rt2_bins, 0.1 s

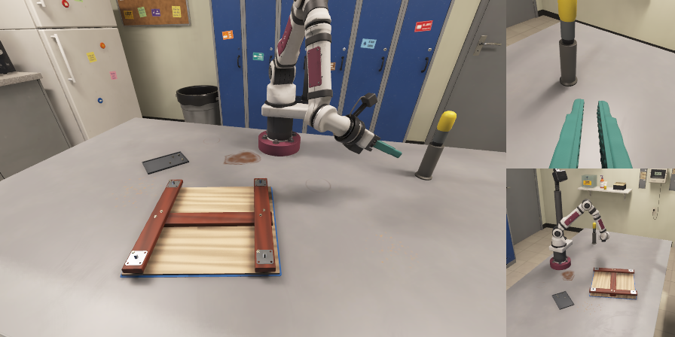R 232 347 140, -39 80 -46, 90 44 1, 15. Camera 867 158 434, -81 -26 -52, -29 96 -2

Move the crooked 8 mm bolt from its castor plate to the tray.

0 138 113 127 129 128 120 207
